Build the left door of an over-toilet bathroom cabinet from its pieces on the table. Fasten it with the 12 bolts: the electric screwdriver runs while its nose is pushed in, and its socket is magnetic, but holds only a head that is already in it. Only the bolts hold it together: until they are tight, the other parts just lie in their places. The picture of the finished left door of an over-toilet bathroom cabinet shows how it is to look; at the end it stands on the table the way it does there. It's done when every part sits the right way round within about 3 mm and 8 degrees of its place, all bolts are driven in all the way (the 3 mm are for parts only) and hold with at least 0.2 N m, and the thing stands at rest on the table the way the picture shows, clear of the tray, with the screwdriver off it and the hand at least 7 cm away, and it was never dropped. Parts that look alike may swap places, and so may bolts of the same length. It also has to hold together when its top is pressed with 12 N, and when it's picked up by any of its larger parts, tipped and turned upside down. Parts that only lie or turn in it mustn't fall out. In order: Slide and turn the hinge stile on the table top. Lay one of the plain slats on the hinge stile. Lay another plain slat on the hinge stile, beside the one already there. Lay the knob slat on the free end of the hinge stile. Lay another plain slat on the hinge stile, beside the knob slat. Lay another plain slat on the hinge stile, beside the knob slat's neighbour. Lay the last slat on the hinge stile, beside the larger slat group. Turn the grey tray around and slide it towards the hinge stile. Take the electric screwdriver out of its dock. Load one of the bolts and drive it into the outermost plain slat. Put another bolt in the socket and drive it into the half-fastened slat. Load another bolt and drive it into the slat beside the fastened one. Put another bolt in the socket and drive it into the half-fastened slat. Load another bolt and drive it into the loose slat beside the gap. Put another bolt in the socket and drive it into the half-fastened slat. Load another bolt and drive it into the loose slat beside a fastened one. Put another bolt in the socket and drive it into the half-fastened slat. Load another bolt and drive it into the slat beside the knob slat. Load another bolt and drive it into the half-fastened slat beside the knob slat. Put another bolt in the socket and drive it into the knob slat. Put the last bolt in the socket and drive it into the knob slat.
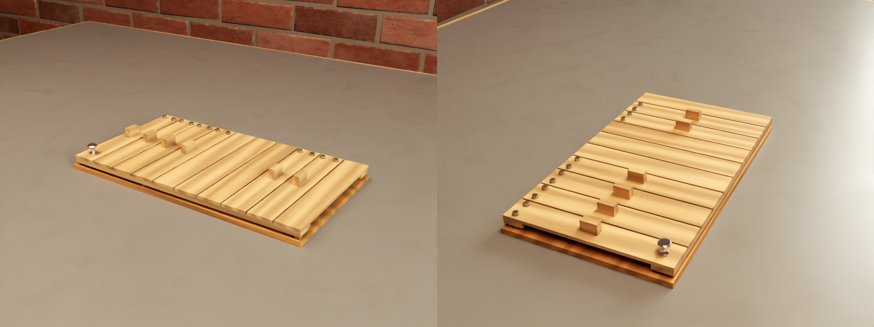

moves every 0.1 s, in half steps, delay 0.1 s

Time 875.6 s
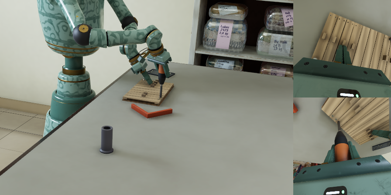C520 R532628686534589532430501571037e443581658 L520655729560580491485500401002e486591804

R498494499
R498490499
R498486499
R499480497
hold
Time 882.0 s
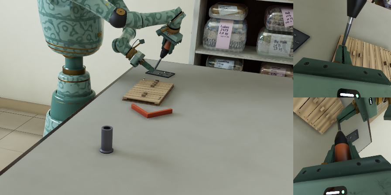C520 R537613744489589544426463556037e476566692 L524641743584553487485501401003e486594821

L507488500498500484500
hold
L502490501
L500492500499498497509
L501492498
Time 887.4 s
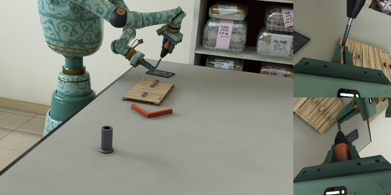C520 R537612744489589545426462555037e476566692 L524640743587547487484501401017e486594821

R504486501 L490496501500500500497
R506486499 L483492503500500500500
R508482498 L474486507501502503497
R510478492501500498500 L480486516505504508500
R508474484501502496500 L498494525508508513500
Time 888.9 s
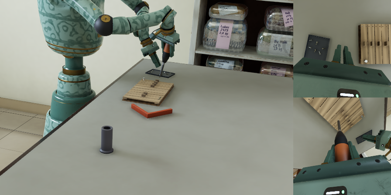C520 R537611712516591539426485565037e461572667 L531643771546587484450510414009e502572849

R489510429497506486500 L526518560514518530500
R489506429495508485500 L525516557515518529500
R490508434495508485500 L525518552515518529500
R492510440497506486500 L523524553515516529500
R495514453498504489500 L520528549514516526500
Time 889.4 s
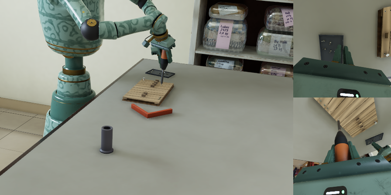C520 R534614696530589534428497570037e451575658 L538648784522597490436506423009e504564853

R495524471 L518526545514516523500
R497526486499502497500 L515520539511512519500
R500524493 L510516528509510515500
R499516497 L505510518505506510500
L502504508
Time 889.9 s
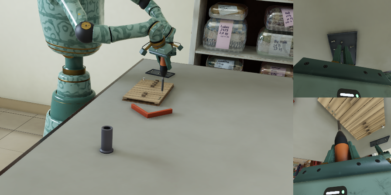C520 R534621689534588533430500571037e445578657 L542655794502600498427500431009e506564848

hold
hold
hold
hold
hold
hold
hold
hold
hold
R497498501
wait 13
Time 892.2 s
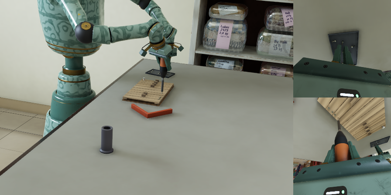C520 R534621690534588533430500571037e445578657 L542655794502600498427500431009e506564848

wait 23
R500498500 L499502502
R500502500 L499506502
R498504499 L499510502501502498500
L502510501
R496502499 L502510501
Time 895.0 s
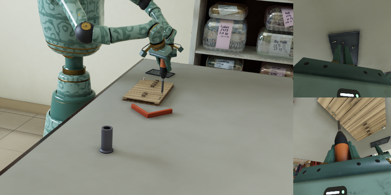C520 R534622689534588533430500571037e445578657 L542657795502600499427501432009e506565847

R496502499 L502510501
R497502501 L499508502
L499506502
L498506499
L498504499
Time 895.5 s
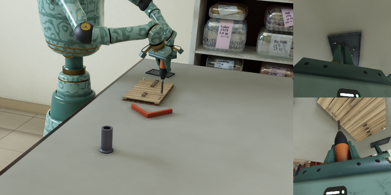C520 R533623689534588533430500571037e445579657 L542659795502600499427501432009e506566846

L498504499
L500504500
L500506500
L499506502
L497504501
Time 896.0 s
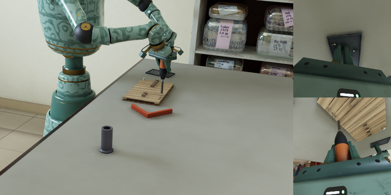C520 R533623689534588533430500571037e445579657 L542661795502600499427501432009e506567846

L499498502500500500497
hold
hold
L498500499500500500497
hold
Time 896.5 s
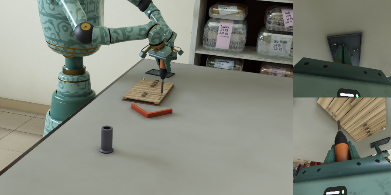C520 R534623689534588533430500571037e445579657 L542661795502600499427501432002e506567846

hold
hold
L499500502
L499500502500500500509
hold
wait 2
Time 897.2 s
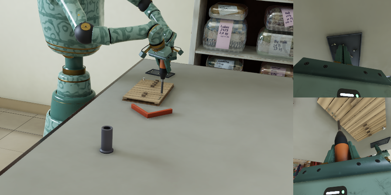C520 R533623689534588533430500571037e445579657 L542661795502600499427501432002e506567846

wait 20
R498500499
R498504499
R498508499
R500510500
R499508502
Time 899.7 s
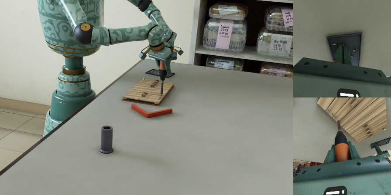C520 R533625689534588533430500571037e444579658 L542661795502600499427501432002e506567846

hold
hold
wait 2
R500498500 L499496502500502500490
R500502500 L497482501
R497506501 L497466498500500500500
